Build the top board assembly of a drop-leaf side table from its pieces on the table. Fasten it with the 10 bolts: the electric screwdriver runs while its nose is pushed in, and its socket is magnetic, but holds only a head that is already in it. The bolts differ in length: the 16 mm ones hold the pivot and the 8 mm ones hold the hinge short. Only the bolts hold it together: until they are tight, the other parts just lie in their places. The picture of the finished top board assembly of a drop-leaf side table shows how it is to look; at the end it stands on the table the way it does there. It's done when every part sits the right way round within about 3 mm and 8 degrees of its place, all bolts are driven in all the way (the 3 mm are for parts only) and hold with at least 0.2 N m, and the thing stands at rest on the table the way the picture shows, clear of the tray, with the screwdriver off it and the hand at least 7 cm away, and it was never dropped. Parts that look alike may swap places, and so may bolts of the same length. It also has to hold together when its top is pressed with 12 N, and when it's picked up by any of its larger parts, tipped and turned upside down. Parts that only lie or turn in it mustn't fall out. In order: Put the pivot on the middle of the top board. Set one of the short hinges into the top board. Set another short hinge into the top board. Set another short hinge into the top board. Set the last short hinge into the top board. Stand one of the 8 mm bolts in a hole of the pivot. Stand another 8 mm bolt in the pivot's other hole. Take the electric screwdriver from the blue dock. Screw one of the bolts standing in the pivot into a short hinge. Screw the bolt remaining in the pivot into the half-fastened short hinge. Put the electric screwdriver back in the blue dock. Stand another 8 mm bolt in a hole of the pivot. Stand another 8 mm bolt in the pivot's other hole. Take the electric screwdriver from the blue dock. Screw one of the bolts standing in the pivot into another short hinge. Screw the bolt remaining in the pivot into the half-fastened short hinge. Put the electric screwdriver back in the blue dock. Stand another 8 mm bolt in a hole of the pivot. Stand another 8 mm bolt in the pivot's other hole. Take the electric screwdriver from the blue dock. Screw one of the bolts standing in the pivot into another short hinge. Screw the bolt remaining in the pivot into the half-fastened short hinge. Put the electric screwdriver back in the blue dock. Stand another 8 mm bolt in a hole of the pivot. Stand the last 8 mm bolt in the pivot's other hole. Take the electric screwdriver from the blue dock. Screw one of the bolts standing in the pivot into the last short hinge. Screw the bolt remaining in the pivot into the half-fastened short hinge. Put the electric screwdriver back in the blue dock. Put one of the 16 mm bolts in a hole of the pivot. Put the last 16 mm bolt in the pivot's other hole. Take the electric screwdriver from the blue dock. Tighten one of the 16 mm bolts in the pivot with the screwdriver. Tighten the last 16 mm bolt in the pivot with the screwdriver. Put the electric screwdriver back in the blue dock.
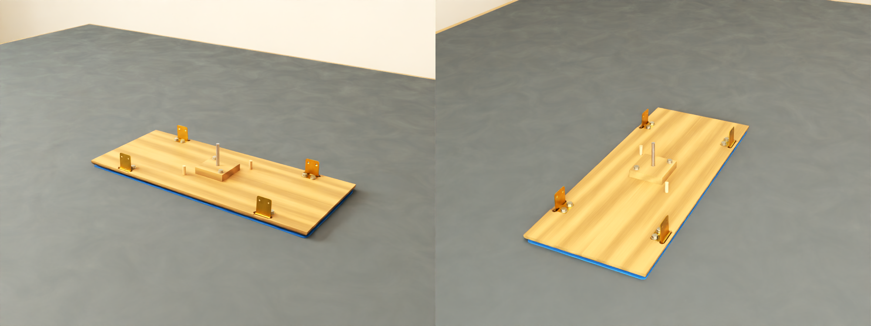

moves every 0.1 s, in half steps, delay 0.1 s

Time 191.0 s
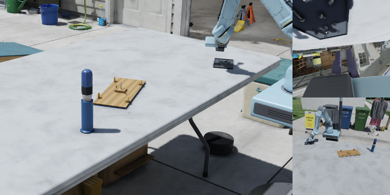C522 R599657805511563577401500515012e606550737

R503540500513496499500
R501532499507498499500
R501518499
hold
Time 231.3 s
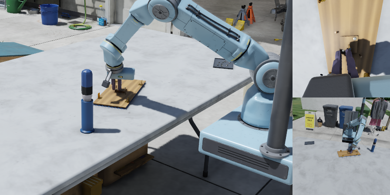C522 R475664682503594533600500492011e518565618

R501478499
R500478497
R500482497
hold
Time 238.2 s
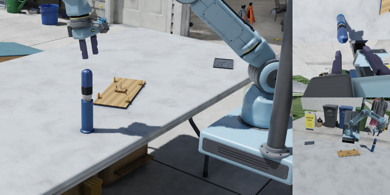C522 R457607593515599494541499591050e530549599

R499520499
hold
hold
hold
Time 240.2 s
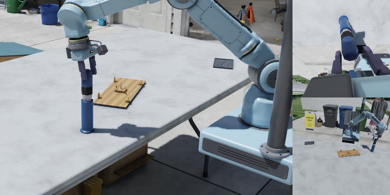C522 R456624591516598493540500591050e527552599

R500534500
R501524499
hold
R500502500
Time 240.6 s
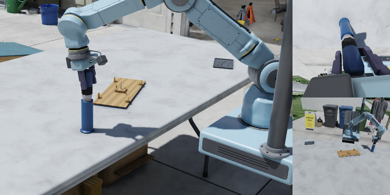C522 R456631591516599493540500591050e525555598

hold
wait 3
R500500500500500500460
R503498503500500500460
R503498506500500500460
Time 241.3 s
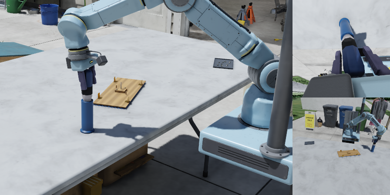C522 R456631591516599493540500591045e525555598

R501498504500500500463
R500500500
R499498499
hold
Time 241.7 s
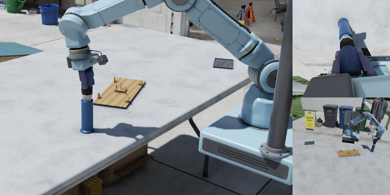C522 R456631592516599493540500591033e525554599

hold
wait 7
R500482500
R503456500
R506428503
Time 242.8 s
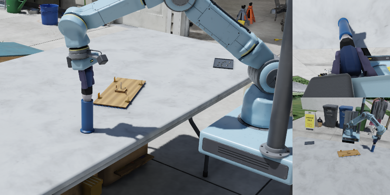C522 R456628591516598493540500591033e527553599

R503410503
R499402501
R500396500
R504418518500502500500
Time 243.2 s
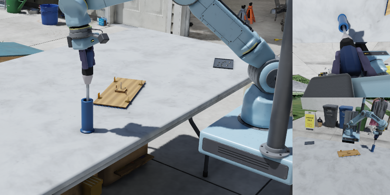C522 R457608592516599493540500591033e530549600

R506450547500506500500
R509480577500508500500
R517502594500508500500
R521518598501510499500
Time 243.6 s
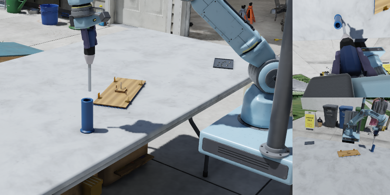C522 R458599601515599492544500590033e532546604

R520522594501512499500
R521522595500512500500e510492534
R524520598500512500500
R523520597501512499500
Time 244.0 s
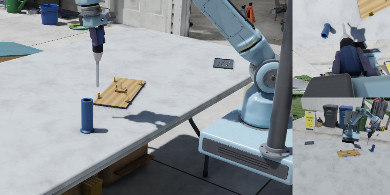C522 R463605625515598490552500585033e535544615

R521522598501512499500
R521522595500512500500
R521518595500512500500
R520516594500512500500
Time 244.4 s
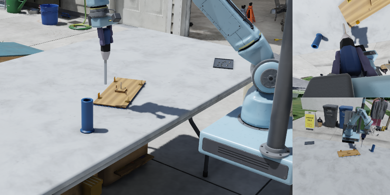C522 R467610646514598489560500580033e535545625

R516518592503510500500
R516518587503508500500
R518516577500508500500
R518514568500506500500
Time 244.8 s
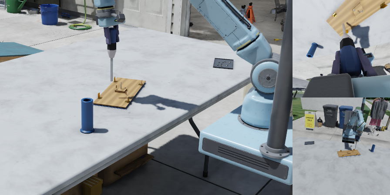C522 R470613664514598489565499576033e534548632

R517512561500504500500
R511516544500504500500
R506520527
R503516511
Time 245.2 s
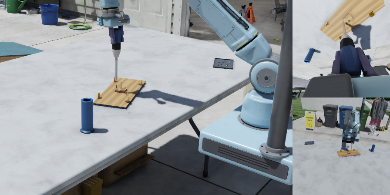C522 R474618677513598488568500574033e534551640

hold
hold
hold
hold
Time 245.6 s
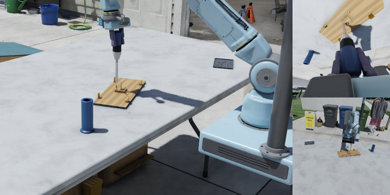C522 R474619678513598488568500573033e534552640

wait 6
R500504500
R500510500
R501512499
R501510499
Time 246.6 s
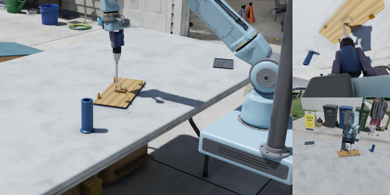C522 R474621678513598488568500573033e533552640

R500510500
R500512500
R501512499
R501512499
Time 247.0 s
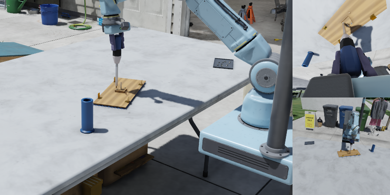C522 R474624678513598488568500573033e533553641

R500510500
R500510500
R501512499
R500514497
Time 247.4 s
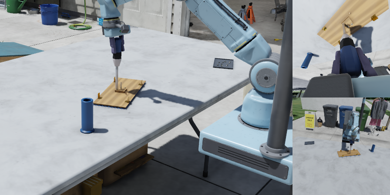C522 R474627678513598488568500574033e532553641

R500512497
R500498500
hold
hold
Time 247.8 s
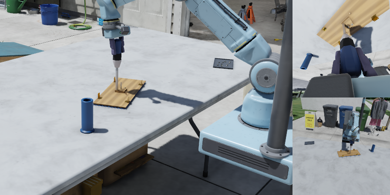C522 R474627678513598488568500574033e532553640

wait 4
R500500500
R500504500
R500508500
hold
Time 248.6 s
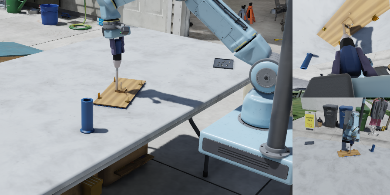C522 R474628678513598488568500573033e532553641

R500508500
R500508500
R500498500500500500500
hold
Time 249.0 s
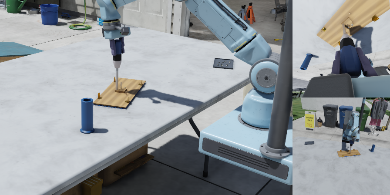C522 R474628678513598489568500573033e532554641

hold
hold
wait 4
R500496500
R500490500
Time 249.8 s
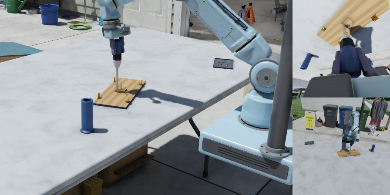C522 R474628678513598489568499573033e532553641

R500484500
R500482500
R500486500
R500488500
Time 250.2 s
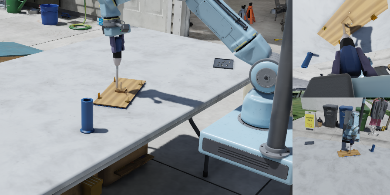C522 R474625678513598488568500573033e533553640

hold
hold
hold
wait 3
R500494500
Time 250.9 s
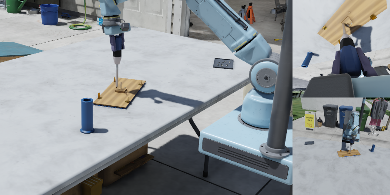C522 R474624678513598488568500573033e533552640

R500488500
R500482500
R500476500
R501474501
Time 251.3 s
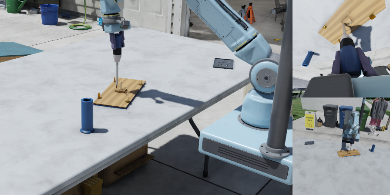C522 R474621678513598489568500573033e534552640

R501478501
R501484501
hold
hold
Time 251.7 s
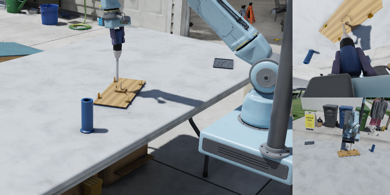C522 R474618678513598489568500573033e534551640

hold
hold
hold
hold
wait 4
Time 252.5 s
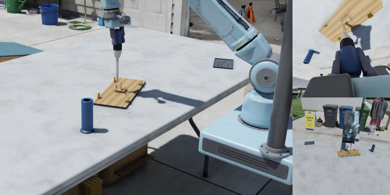C522 R474618678513598488568500573033e534551640

hold
hold
hold
R498492513
R496482534500498500500
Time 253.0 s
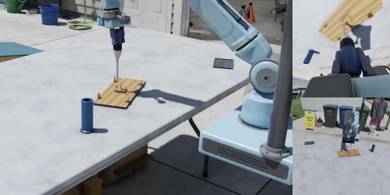C522 R474617679513598489568500573033e534551641

R497482561500492500500
R496488583500488500500
R496494589500488500500
R496498581501488501500
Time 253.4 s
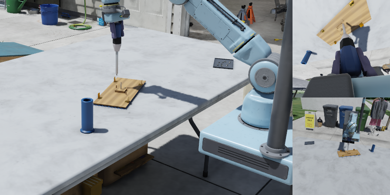C522 R473615693514598489563500578033e532558648

R498508562501490501500
R497522549500492500500
R498530535
R498530518500498500500
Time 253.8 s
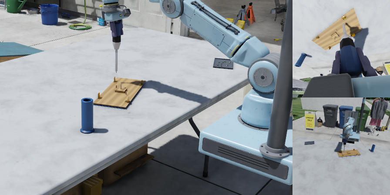C522 R472618706514598490558500582033e529572659

R498518504
hold
hold
hold
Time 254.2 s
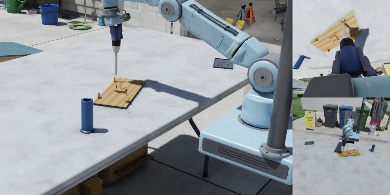C522 R472621707514598490557500582033e528575661

hold
hold
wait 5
R500500500
R500506500
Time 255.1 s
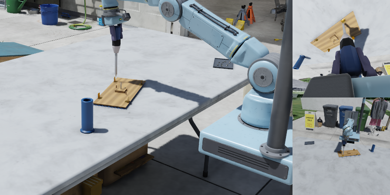C522 R472621707514598490557500582033e528575661

R500510500
R501512499
R501510499
R501508499
